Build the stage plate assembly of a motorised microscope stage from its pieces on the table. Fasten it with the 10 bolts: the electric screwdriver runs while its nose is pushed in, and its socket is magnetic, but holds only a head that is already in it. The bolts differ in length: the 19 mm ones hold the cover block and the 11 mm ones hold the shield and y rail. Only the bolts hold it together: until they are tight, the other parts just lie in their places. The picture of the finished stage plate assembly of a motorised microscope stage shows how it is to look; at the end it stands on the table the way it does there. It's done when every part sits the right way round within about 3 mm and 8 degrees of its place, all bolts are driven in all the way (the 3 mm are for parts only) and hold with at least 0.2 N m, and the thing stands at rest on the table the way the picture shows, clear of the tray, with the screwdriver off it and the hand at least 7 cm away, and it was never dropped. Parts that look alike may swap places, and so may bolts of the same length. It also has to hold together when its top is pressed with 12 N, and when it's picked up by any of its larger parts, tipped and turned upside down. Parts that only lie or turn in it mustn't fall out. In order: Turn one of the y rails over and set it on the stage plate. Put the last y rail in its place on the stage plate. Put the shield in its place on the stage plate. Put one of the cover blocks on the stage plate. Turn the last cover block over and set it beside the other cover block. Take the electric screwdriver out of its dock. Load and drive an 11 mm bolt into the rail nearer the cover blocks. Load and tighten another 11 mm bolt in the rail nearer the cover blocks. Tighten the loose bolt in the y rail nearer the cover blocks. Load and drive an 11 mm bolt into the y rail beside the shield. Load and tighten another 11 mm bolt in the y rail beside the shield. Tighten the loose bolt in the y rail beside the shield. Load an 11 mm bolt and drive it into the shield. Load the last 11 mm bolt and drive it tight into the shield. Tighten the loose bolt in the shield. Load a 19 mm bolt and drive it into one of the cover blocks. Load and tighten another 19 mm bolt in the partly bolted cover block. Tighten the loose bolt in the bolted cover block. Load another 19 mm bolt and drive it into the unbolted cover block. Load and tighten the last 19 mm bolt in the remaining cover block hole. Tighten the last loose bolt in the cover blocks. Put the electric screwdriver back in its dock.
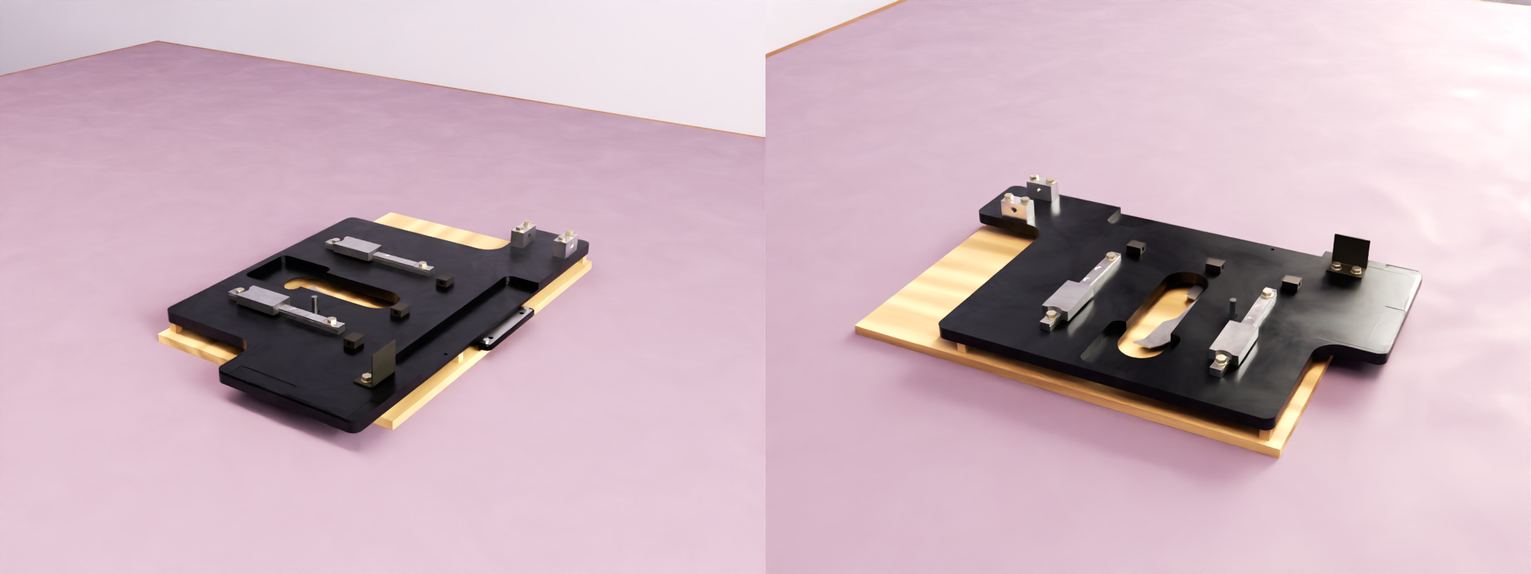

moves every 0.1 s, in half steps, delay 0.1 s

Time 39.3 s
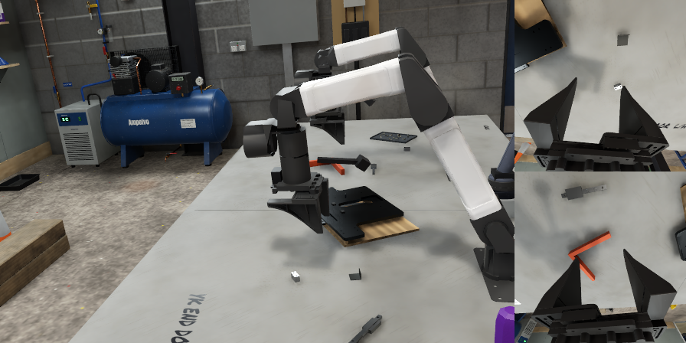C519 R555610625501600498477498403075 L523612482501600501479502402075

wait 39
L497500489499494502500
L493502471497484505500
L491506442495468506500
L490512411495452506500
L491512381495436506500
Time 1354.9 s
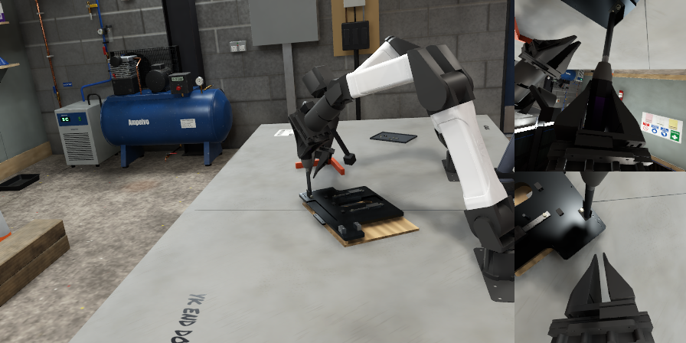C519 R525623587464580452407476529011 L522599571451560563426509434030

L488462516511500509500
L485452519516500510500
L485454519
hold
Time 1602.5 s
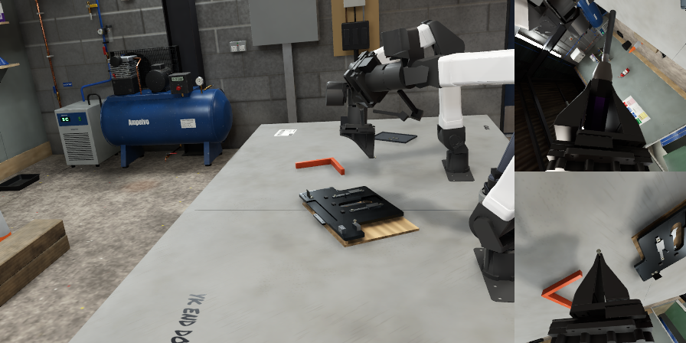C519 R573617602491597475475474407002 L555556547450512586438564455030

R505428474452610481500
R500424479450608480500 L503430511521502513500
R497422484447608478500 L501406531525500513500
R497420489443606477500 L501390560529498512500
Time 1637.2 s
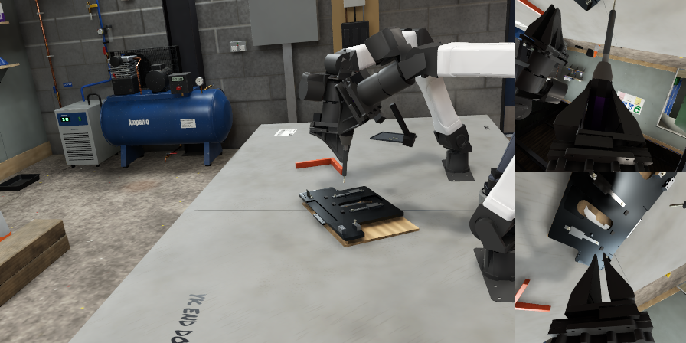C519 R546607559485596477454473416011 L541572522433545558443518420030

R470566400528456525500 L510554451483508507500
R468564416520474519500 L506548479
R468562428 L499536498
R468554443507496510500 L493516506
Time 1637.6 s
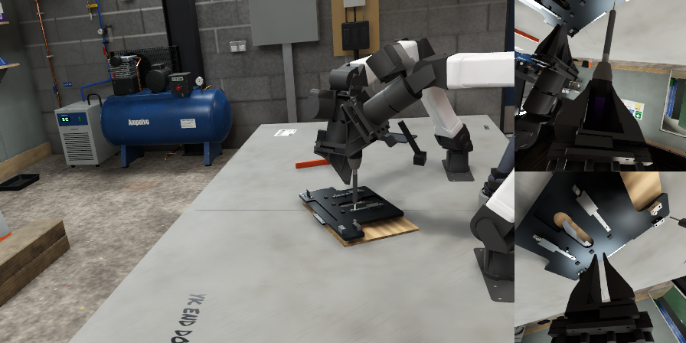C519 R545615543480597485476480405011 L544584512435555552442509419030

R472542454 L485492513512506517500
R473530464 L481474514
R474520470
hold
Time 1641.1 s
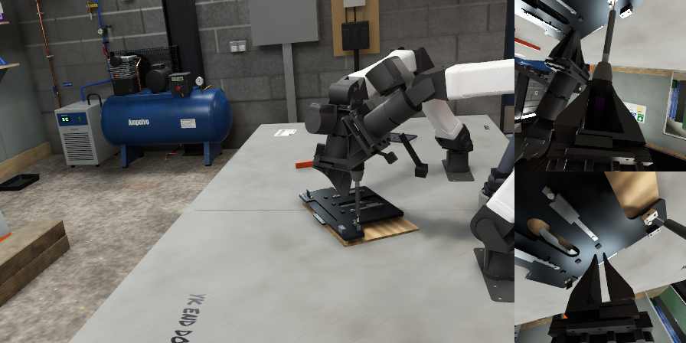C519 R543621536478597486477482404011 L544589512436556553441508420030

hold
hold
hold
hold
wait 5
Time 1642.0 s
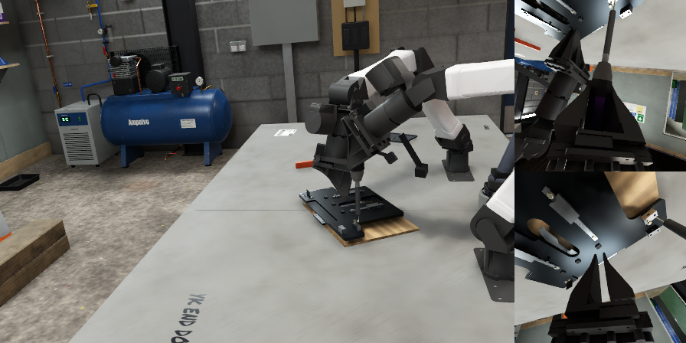C519 R543621536478597486477481404011 L544589512436556553441508420030

hold
hold
hold
hold
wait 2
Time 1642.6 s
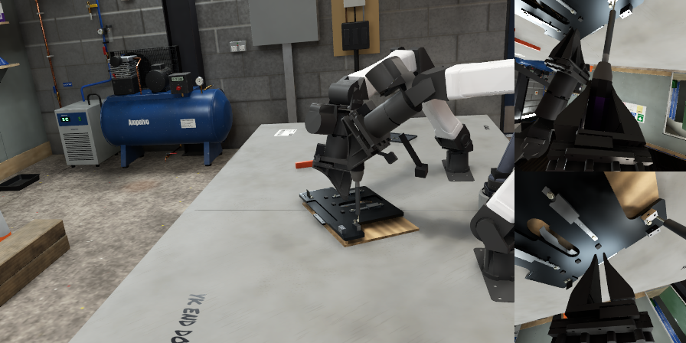C519 R543621536478597486477481404011 L544589512436556553441508420030

hold
hold
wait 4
L484458515
L480452518510502518500
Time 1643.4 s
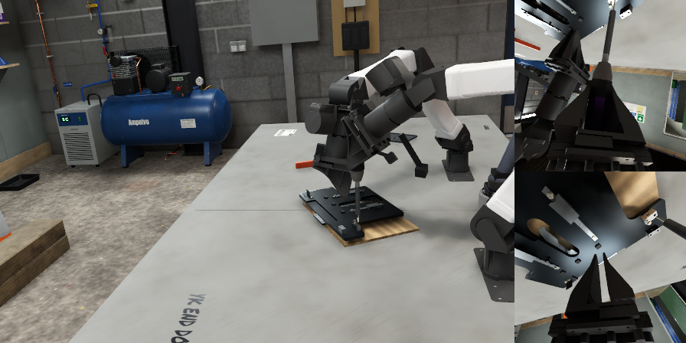C519 R543621536478597486477481404011 L544590512436556553441508420030

L479450519
L477450520
L474452518507502517500
L474454518
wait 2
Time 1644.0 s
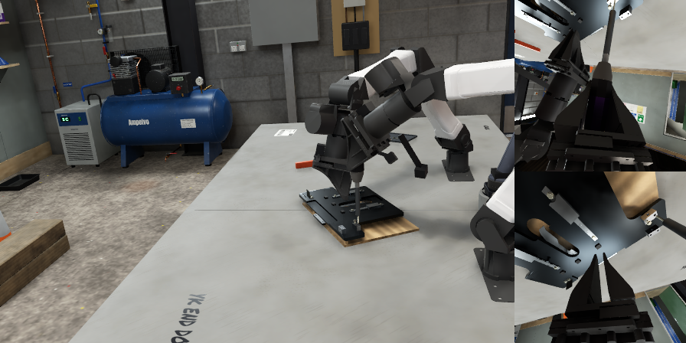C519 R543621536478597486477481404011 L544590513437557553440508420030

hold
hold
hold
hold
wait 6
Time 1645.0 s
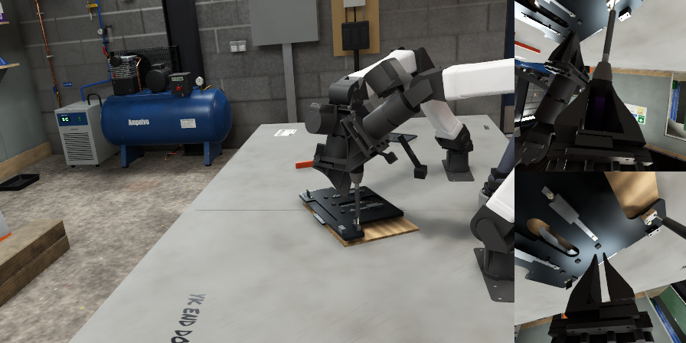C519 R543621536478597486477481404011 L544591513437557552440507420030

hold
hold
hold
hold
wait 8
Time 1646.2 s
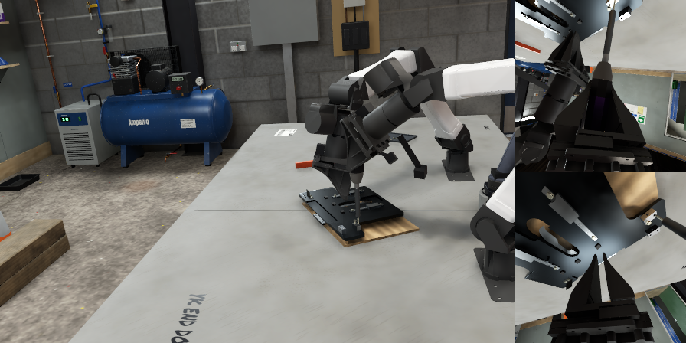C519 R543621536478597486477481404011 L544591513437557552440507420030

hold
hold
hold
hold
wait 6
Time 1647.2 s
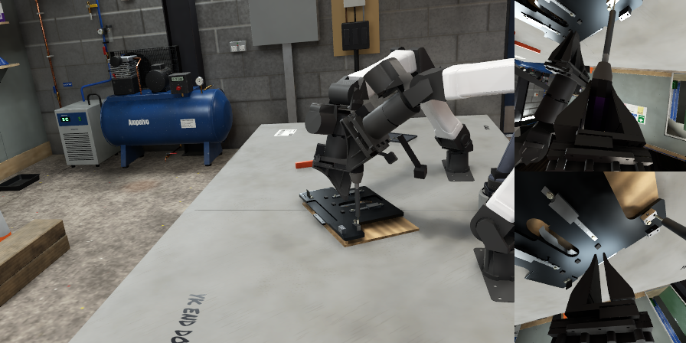C519 R543621536478597486477481404011 L544591513437557552440507420030

hold
hold
hold
hold
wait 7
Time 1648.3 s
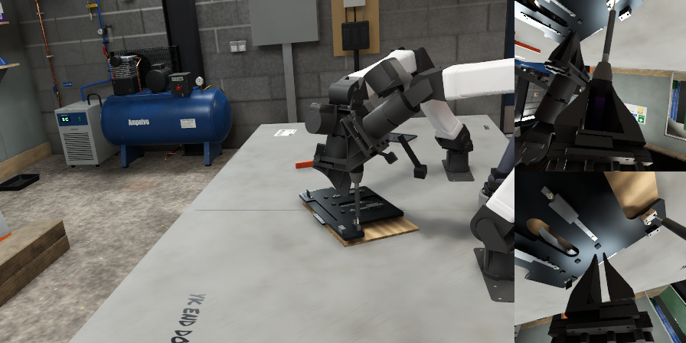C519 R543621536478597486477481404011 L544591513437557552440507420030

hold
hold
hold
hold
hold
hold
L476446518
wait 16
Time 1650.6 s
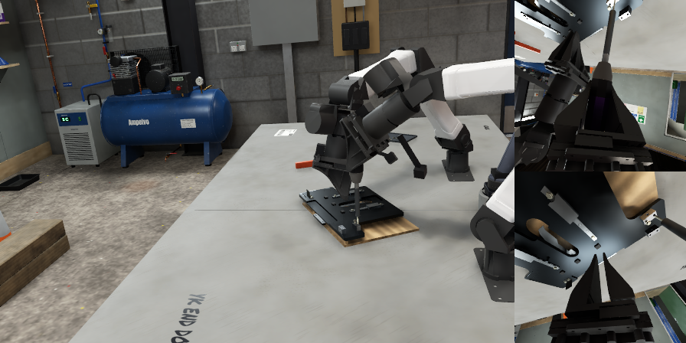C519 R543621536478597486478481404011 L544591513437557552440507420030

hold
hold
hold
hold
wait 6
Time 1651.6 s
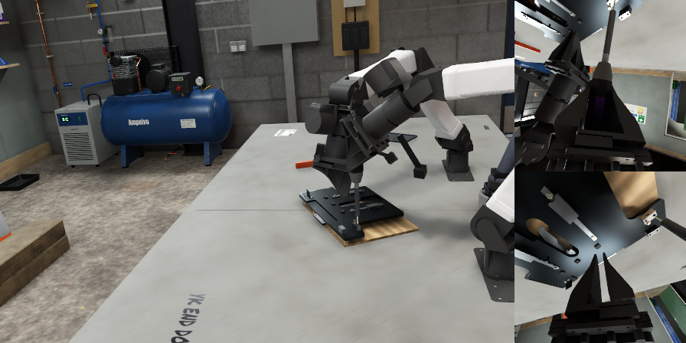C519 R543621536478597486478481404011 L544591513437557552440507420030

hold
hold
hold
hold
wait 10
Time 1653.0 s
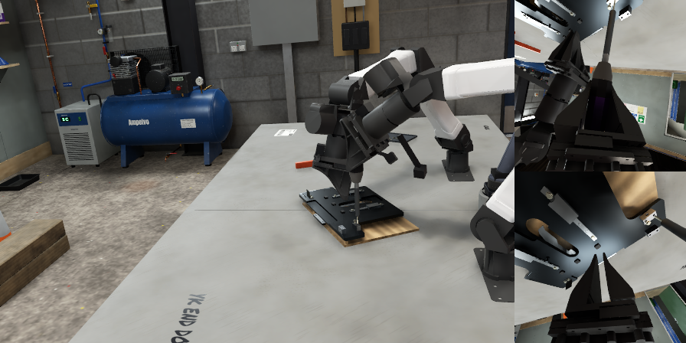C519 R543621536478597486478481404011 L544590513437557552440507420030

hold
hold
L478446517510502518500
hold
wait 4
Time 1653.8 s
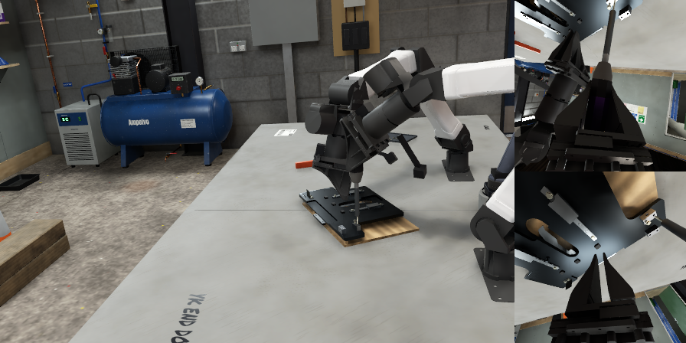C519 R543621536478597486478481404011 L544590513437557552440507420030

L478448517
L481450514
L483454512
L484456511
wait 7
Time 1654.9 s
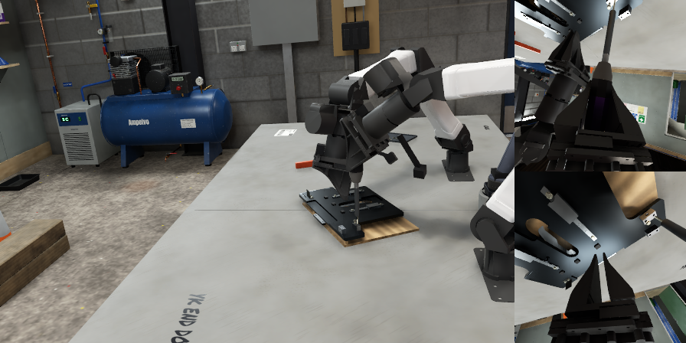C519 R543621536478597486478481404011 L544590513437557553440507420030

hold
hold
hold
hold
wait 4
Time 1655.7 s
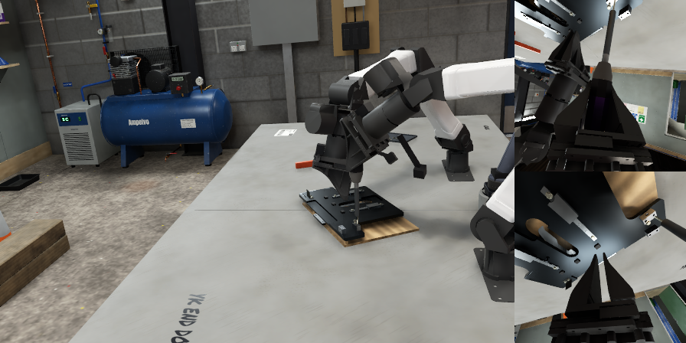C519 R543621536478597486478481404011 L544590513437557553440507420030

hold
hold
hold
hold
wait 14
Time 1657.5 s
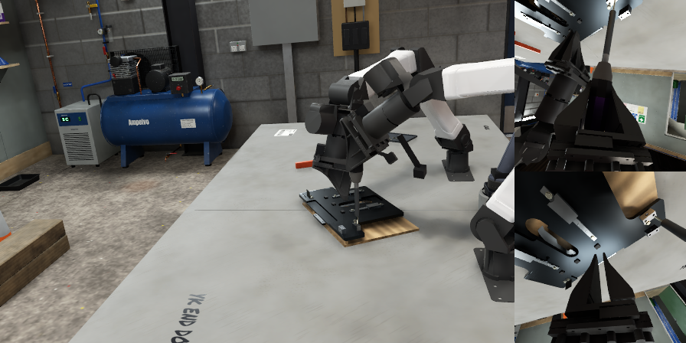C519 R543621536478597486478481404011 L544590513437557553440507420030

hold
hold
hold
hold
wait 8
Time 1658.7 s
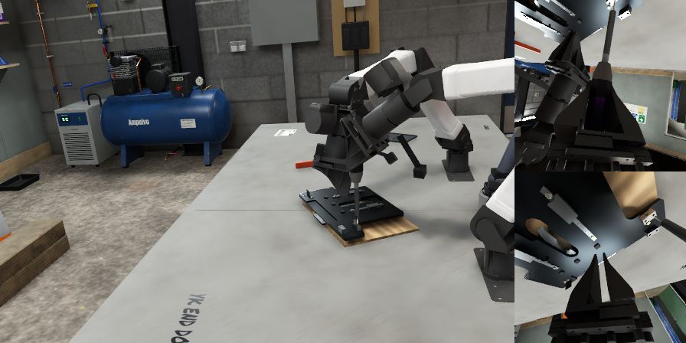C519 R543621536478597486478481404011 L544590513437557553440507420030

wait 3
L483460512509502516500
L481468514508500512500
L481472514507500510500
L482476516
L480478516507500508500
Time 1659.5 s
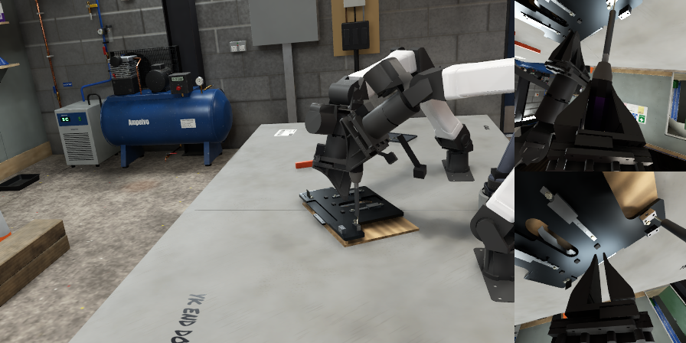C519 R543621536478597486478481404011 L544591513437557552440507420030

L480480516507500508500
hold
L482474516507500510500
hold
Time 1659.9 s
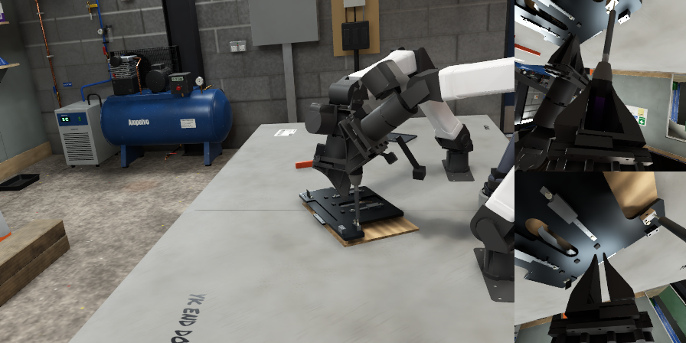C519 R543621536478597486478481404011 L544592513438559552440507420030

hold
hold
hold
hold
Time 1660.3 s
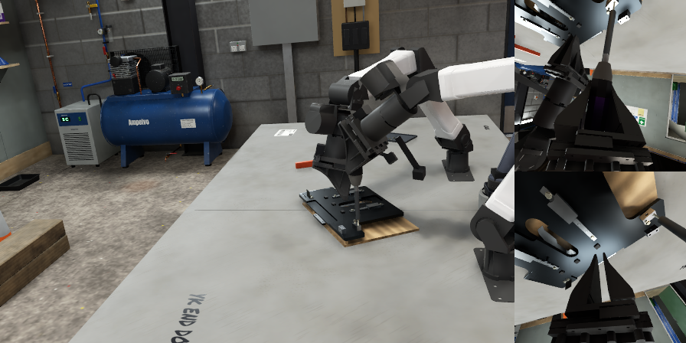C519 R543621536478597486478481404011 L544592513438559552440507420030

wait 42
L481466514
L478458517508502514500
L476454518509502516500
L475456520
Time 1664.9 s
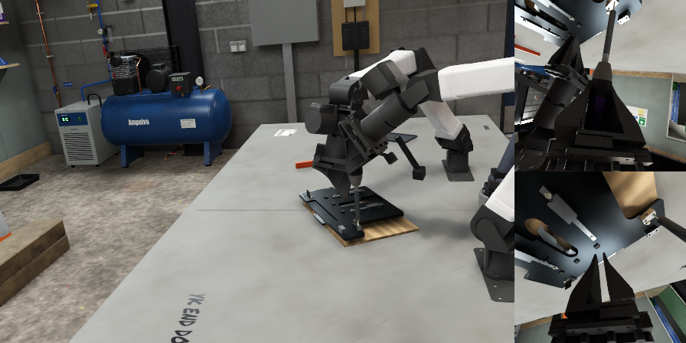C519 R543621536478597486478481404011 L544592513438559552440507420030

L473456521507502517500
L473458521507502515500
L471456521
hold
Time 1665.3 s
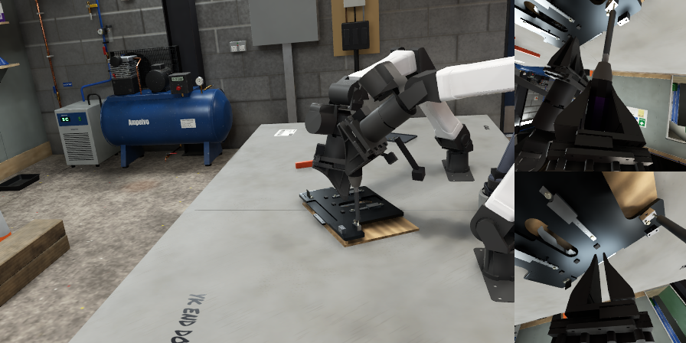C519 R543621536478597486478481404011 L543593513439560551440507420030

L474450518
hold
hold
hold
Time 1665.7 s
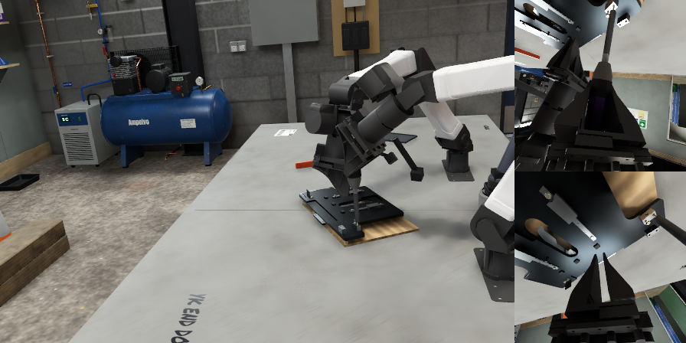C519 R543621536478597486478481404011 L543594514439561551440506420030

hold
hold
hold
hold
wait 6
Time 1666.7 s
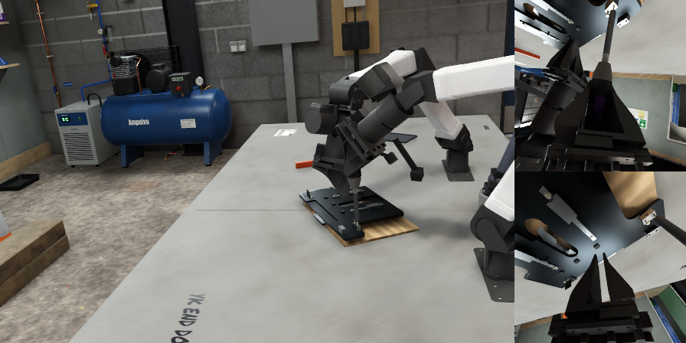C519 R543621536478597486478481404011 L543594514439561551440506420030

hold
hold
hold
hold
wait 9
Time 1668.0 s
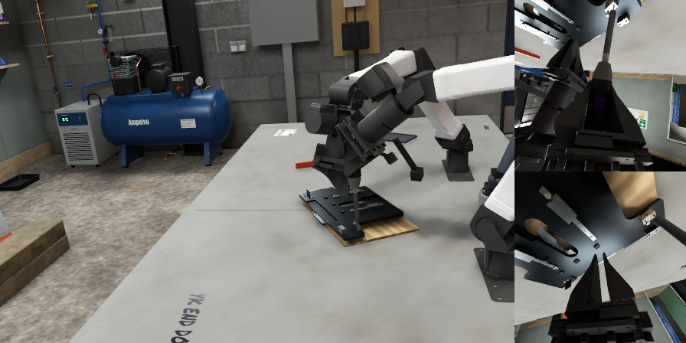C519 R542621536478597486478481404011 L543594514439561551440506420030

hold
hold
hold
hold
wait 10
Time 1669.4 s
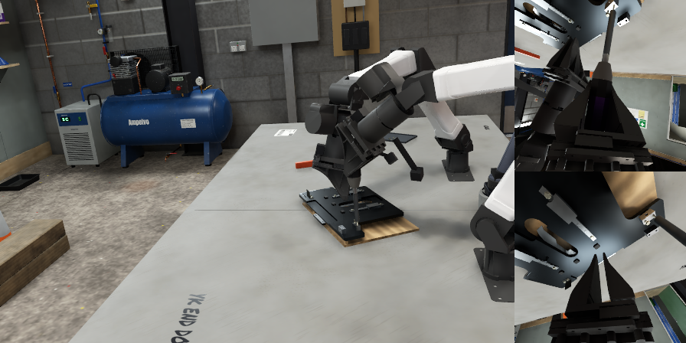C519 R542621536478597486478481404011 L543594514439561551440506420030

hold
hold
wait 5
L480460516508502514500
L482472516507500510500
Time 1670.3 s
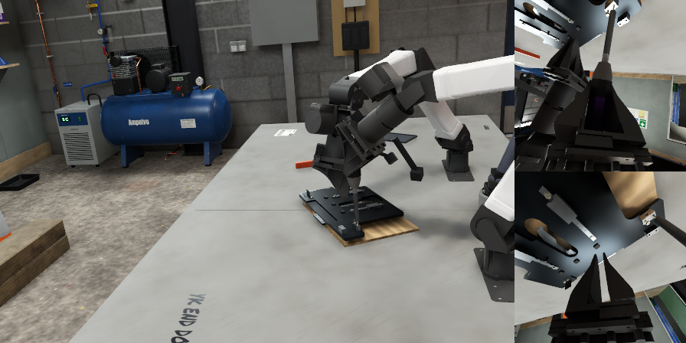C519 R542621536478597486478481404011 L543594514439561551440506420030

L482480516507500508500
L480484516504500507500
L480484516
hold
hold
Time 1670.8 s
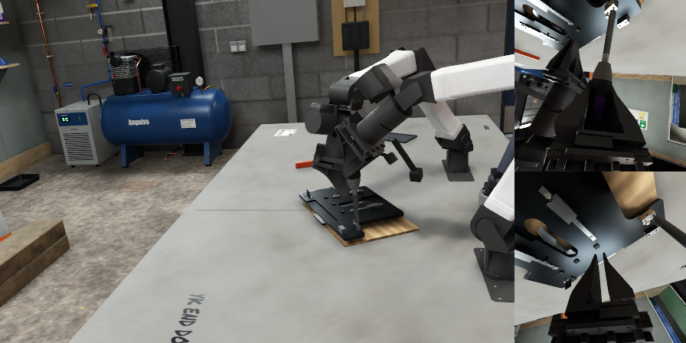C519 R542621536478597486478481404011 L542595514440562550440506420030

hold
hold
hold
hold
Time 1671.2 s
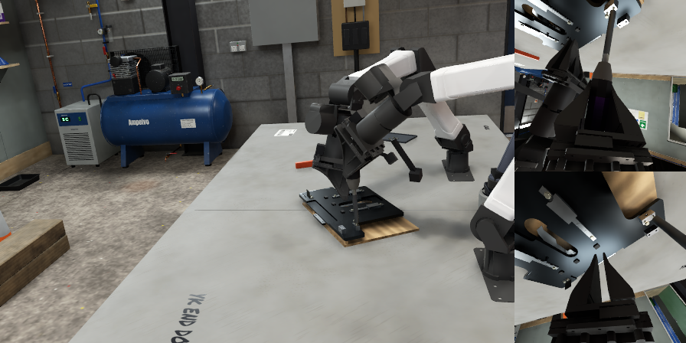C519 R542621536478596486478481404011 L542595514440562550440506420030

hold
hold
hold
hold
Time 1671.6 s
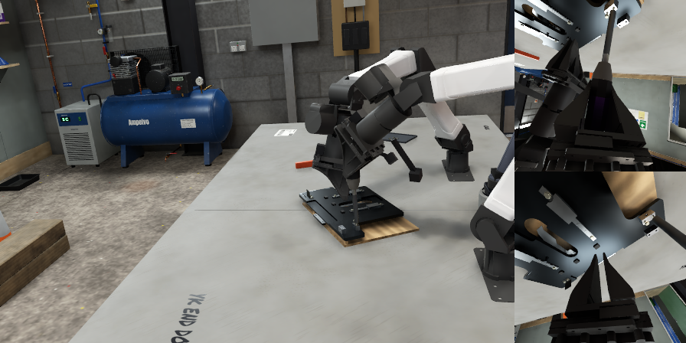C519 R542621536478596486478481404011 L542595514440562550440506420030

hold
hold
hold
hold
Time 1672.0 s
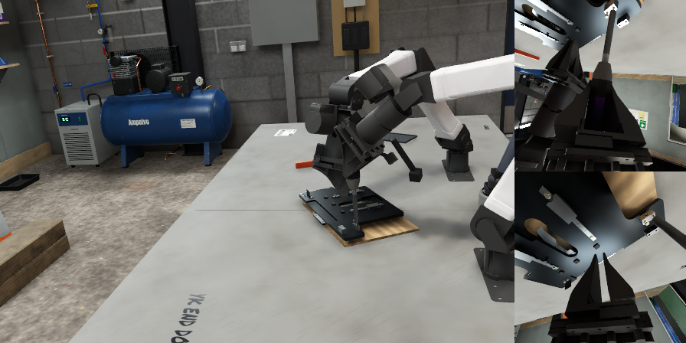C519 R542621536478596486478481404011 L542595514440562550440506420030

hold
hold
hold
hold
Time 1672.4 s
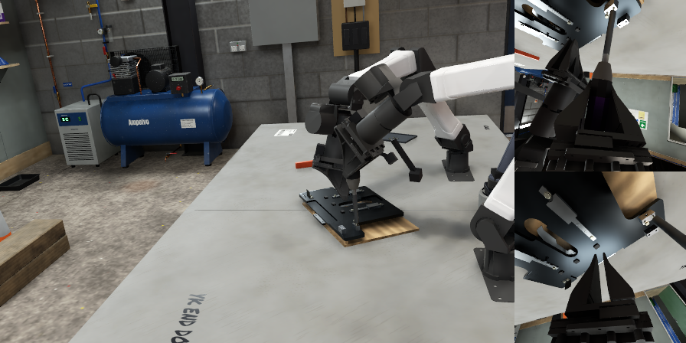C519 R542621536478596486478481404011 L542595514440562550440506420030

hold
hold
hold
hold
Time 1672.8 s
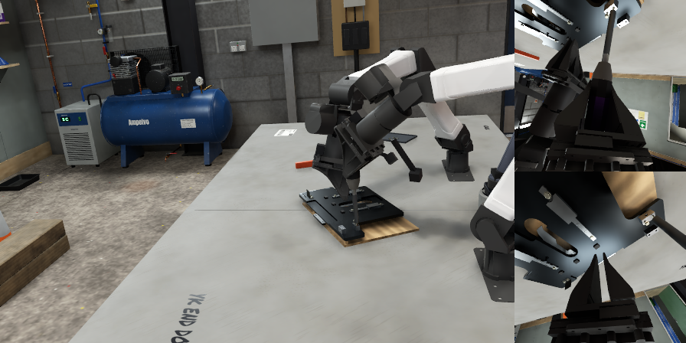C519 R542621536478596486478481404011 L542595514440562550440506420030

hold
hold
hold
hold
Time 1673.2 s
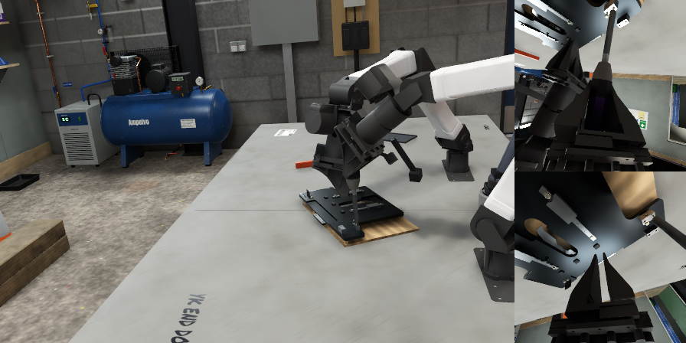C519 R542621536478596486478481404011 L542595514440562550440506420030

hold
hold
hold
hold
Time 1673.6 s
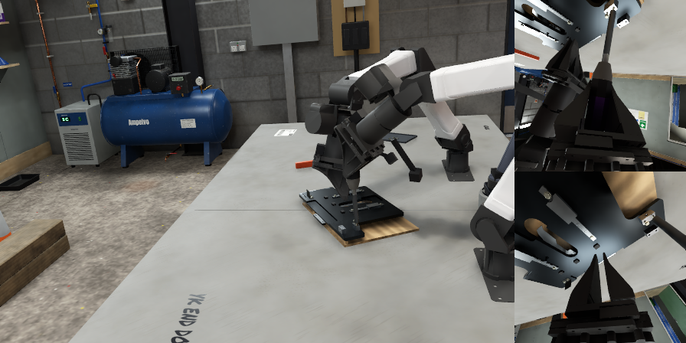C519 R542621536478596486478481404011 L542595514440562550440506420030

hold
hold
hold
hold
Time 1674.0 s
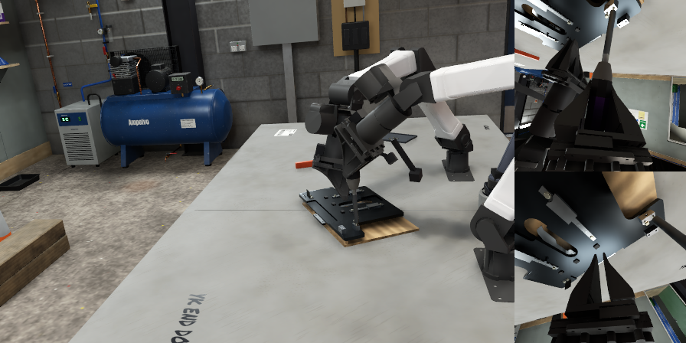C519 R542621536478596486478481404011 L542595514440562550440506420030

hold
hold
hold
hold
